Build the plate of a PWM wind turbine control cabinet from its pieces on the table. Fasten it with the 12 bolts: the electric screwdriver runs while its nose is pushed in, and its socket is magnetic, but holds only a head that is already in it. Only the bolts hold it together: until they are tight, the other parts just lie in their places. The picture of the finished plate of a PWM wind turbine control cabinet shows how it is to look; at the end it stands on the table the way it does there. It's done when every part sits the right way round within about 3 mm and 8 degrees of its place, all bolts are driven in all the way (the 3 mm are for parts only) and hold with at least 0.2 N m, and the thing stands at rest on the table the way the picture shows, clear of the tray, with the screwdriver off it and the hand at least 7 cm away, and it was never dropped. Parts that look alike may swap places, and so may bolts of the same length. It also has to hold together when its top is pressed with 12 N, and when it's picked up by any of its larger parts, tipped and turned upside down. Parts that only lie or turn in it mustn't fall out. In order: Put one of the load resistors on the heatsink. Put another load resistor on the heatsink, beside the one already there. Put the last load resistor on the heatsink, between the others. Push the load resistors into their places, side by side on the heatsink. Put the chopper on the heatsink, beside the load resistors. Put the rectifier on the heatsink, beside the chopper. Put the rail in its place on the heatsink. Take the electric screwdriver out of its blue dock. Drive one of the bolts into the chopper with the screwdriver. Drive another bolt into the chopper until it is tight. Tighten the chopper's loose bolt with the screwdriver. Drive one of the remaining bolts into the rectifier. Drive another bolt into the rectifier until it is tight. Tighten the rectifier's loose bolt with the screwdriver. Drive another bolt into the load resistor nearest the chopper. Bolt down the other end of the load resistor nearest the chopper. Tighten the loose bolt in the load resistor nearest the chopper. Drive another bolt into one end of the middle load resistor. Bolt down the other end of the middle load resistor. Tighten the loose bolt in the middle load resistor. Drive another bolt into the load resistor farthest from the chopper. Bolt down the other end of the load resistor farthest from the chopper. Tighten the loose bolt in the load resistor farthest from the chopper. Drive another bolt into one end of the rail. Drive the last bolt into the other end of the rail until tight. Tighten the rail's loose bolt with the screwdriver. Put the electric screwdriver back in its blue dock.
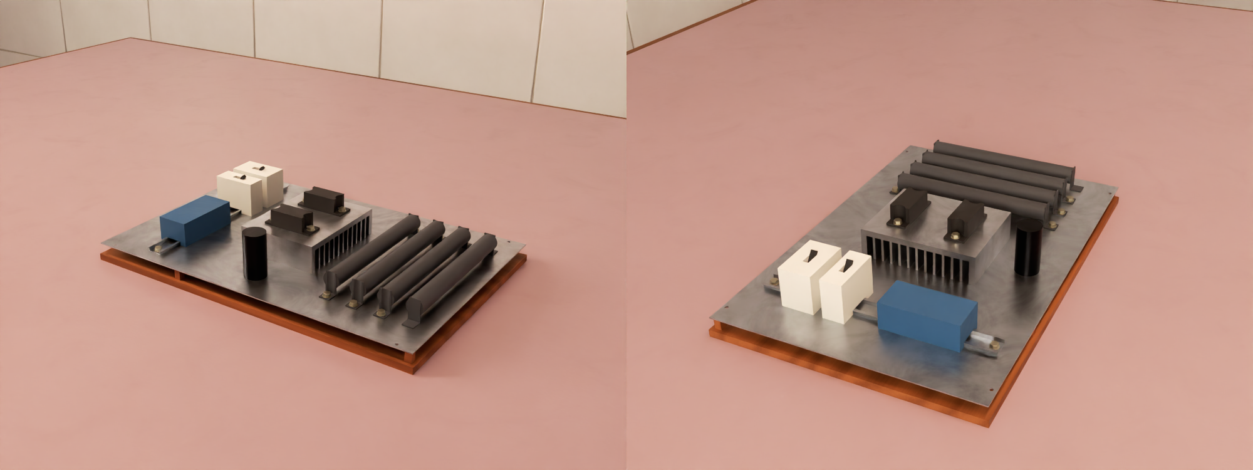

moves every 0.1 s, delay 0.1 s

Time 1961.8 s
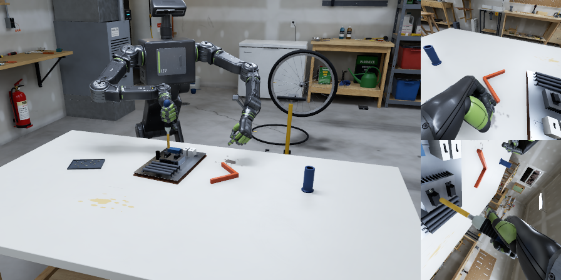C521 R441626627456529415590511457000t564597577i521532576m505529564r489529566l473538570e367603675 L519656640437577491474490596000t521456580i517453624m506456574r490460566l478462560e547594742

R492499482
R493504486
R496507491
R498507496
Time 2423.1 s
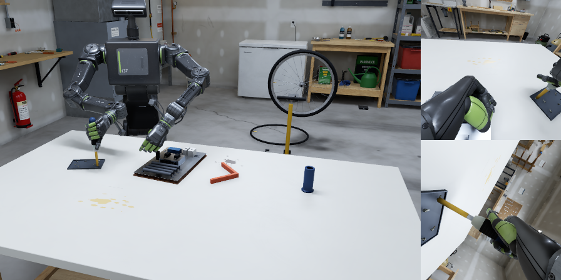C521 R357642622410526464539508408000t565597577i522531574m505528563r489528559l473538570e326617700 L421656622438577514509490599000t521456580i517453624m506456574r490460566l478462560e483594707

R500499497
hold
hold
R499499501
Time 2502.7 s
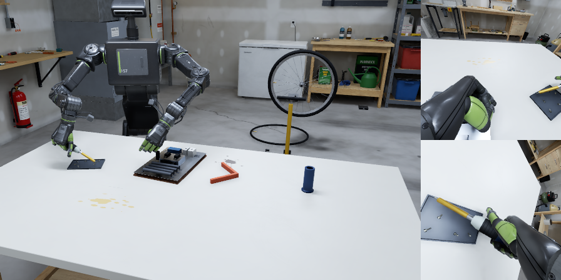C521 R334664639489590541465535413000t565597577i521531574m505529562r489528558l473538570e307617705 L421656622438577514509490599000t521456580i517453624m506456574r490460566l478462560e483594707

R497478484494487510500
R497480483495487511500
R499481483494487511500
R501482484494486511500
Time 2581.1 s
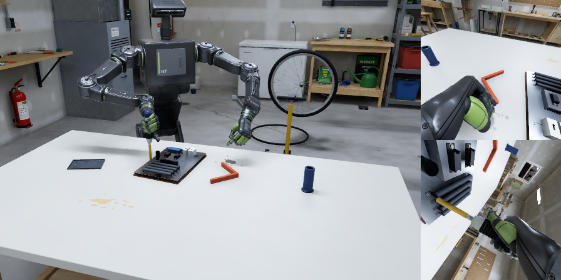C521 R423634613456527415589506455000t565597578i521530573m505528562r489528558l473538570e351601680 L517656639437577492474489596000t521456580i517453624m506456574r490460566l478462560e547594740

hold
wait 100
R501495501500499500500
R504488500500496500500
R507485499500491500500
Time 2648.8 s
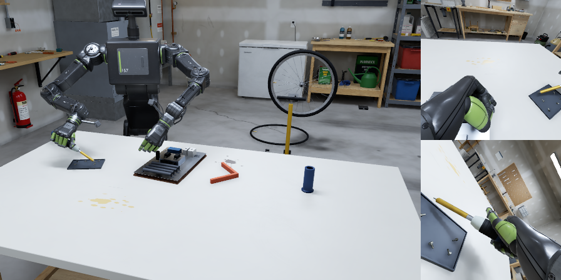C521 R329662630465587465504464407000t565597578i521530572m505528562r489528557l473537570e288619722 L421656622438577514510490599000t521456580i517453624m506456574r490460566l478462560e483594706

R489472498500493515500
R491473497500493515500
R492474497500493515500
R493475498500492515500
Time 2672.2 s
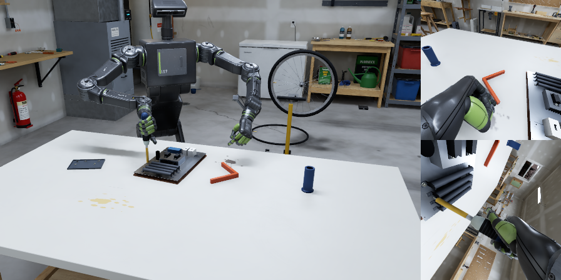C521 R420634607455526415589505455000t565597578i521530572m505529562r489528557l473537570e351603682 L519656639437577492474490596000t521456580i517453624m506456574r490460566l478462560e548594740

hold
R500501501
R500505502
R500506502
R500504501
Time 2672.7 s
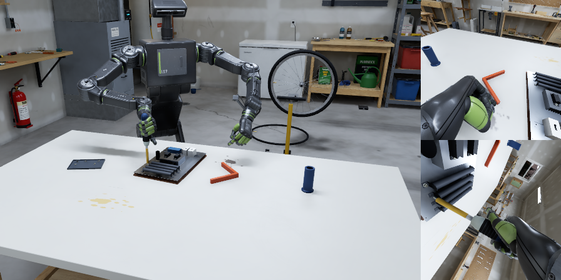C521 R420636607455526415589505455000t565597578i521530572m505529562r489528557l473537570e351604682 L519656639437577492474490596000t521456580i517453624m506456574r490460566l478462560e548594740

R500502501
R500501501
hold
hold
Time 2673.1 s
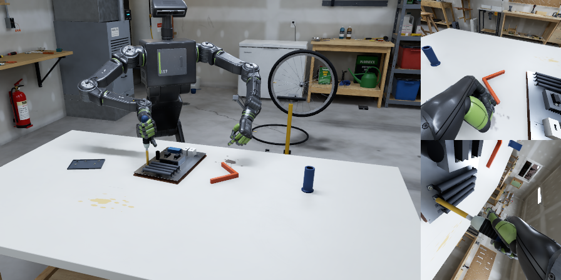C521 R420638607455526415589505455000t565597578i521530572m505529562r489528557l473537570e351605682 L519656639437577492474490596000t521456580i517453624m506456574r490460566l478462560e548594740

hold
hold
R500499502
hold
hold
hold
hold
hold
hold
hold
R500499501
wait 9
R500498501
R501497500
hold
R502497500
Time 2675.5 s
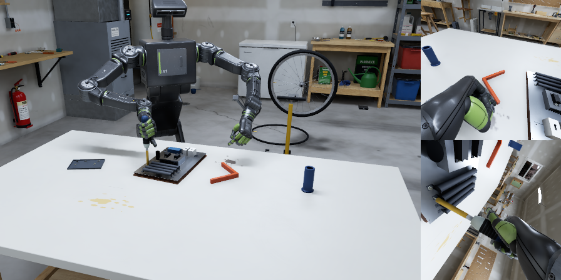C521 R421638607455527415589506455000t565597578i521530572m505529562r489528557l473537570e351605682 L519656639437577492474490596000t521456580i517453624m506456574r490460566l478462560e548594740

hold
R501498501
R500499501
hold
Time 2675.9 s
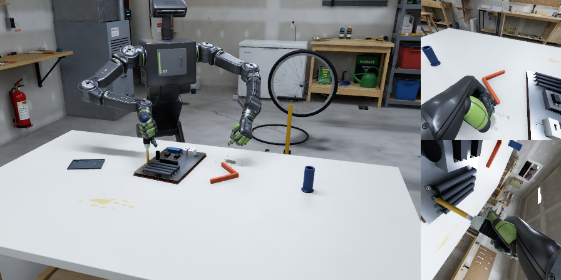C521 R421638607455526415589505455000t565597578i521530572m505529562r489528557l473537570e352605682 L519656639437577492474490596000t521456580i517453624m506456574r490460566l478462560e548594740

hold
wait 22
R499499502
hold
hold
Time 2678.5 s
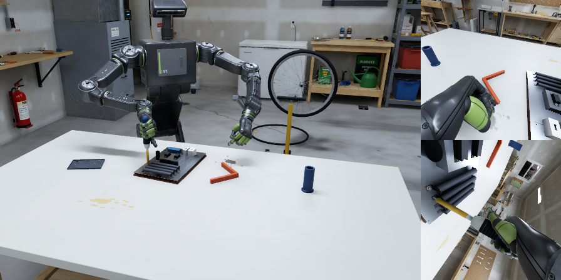C521 R421638607455526415589505455000t565597578i521530572m505529562r489528557l473537570e351605682 L519656639437577492474490596000t521456580i517453624m506456574r490460566l478462560e548594740

R500498502
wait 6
R500499502
R500500502
R500500502
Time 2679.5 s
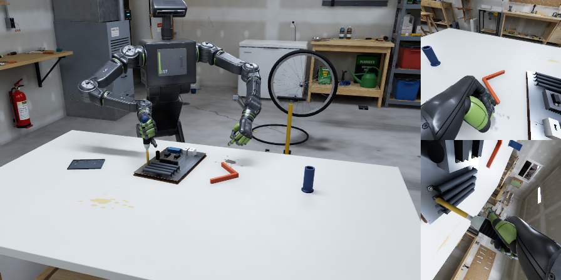C521 R421638607455526415589505455000t565597578i521530572m505529562r489528557l473537570e351605682 L519656639437577492474490596000t521456580i517453624m506456574r490460566l478462560e548594740

R500499502
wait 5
R500498501
hold
hold
R500498501
hold
hold
hold
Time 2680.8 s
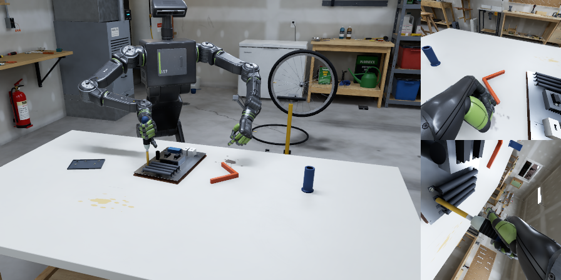C521 R421638607455526415589505455000t565597578i521530572m505529562r489528557l473537570e351605682 L519656639437577492474490596000t521456580i517453624m506456574r490460566l478462560e548594740

hold
hold
hold
hold
hold
hold
hold
hold
hold
hold
hold
hold
hold
hold
hold
hold
hold
hold
hold
hold
hold
R499498501
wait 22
R500499501
R500500501
hold
R500498501
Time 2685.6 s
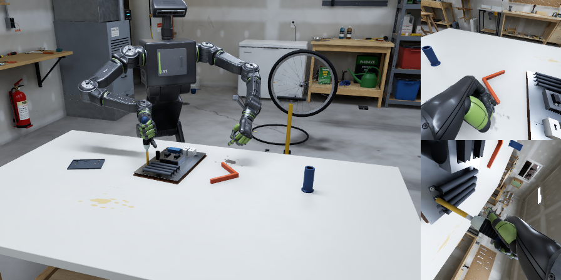C521 R420639607455526415589505455000t565597578i521530572m505529562r489528557l473537570e351605682 L519656639437577492474490596000t521456580i517453624m506456574r490460566l478462560e548594740

hold
R501498501
R501498502
hold
R500498502
R499499502
hold
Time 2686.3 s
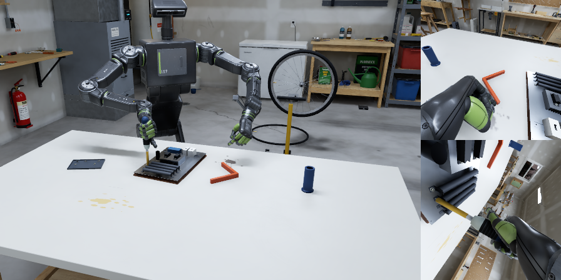C521 R421639607455526415589505455000t565597578i521530572m505529562r489528557l473537570e351605682 L519656639437577492474490596000t521456580i517453624m506456574r490460566l478462560e548594740

R499498501
hold
hold
R500498500
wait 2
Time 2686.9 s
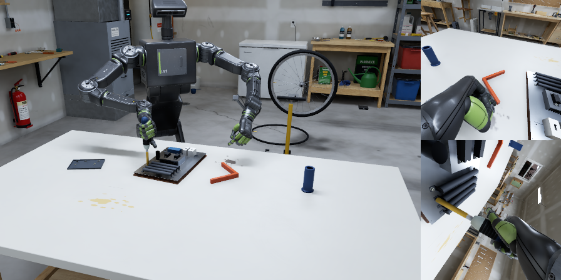C521 R420639607455527415589505455000t565597578i521530572m505529562r489528557l473537570e351605682 L519656639437577492474490596000t521456580i517453624m506456574r490460566l478462560e548594740

hold
hold
hold
hold
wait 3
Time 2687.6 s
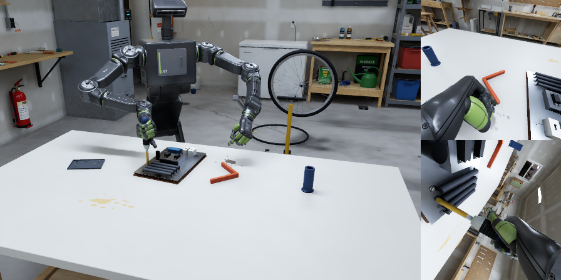C521 R420639607455527415589505455000t565597578i521530572m505529562r489528557l473537570e351605682 L519656639437577492474490596000t521456580i517453624m506456574r490460566l478462560e548594740

hold
hold
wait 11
R500500501
R499501501
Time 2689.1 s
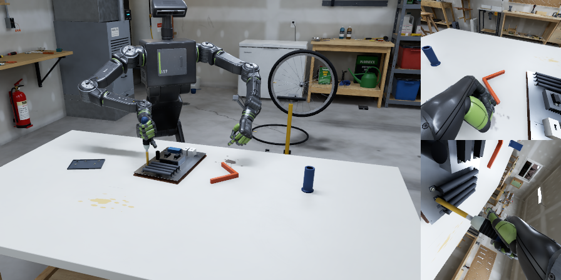C521 R420639607455527415589505455000t565597578i521530572m505529562r489528557l473537570e351605682 L519656639437577492474490596000t521456580i517453624m506456574r490460566l478462560e548594740

R499502501
hold
R500503501
R500504501
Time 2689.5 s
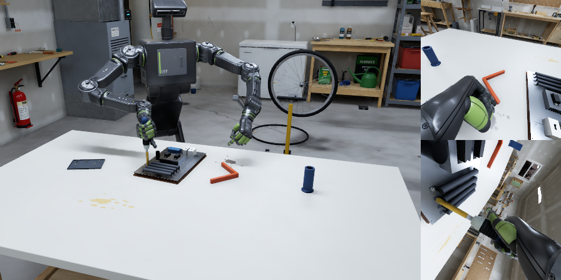C521 R420639607455527415589505455000t565597578i521530572m505529562r489528557l473537570e351605682 L519656639437577492474490596000t521456580i517453624m506456574r490460566l478462560e548594740

hold
hold
R500502501
hold
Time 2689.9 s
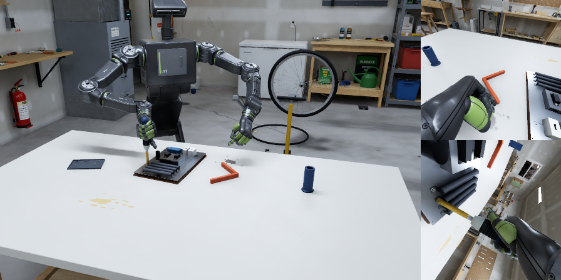C521 R420640607455527415589505455000t565597578i521530572m505529562r489528557l473537570e351606682 L519656639437577492474490596000t521456580i517453624m506456574r490460566l478462560e548594740

hold
hold
hold
hold
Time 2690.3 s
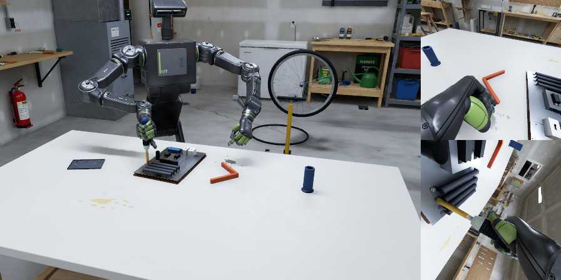C521 R420640607455528415589505455000t565597578i521530572m505529562r489528557l473537570e351606682 L519656639437577492474490596000t521456580i517453624m506456574r490460566l478462560e548594740

hold
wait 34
R500503501
hold
hold
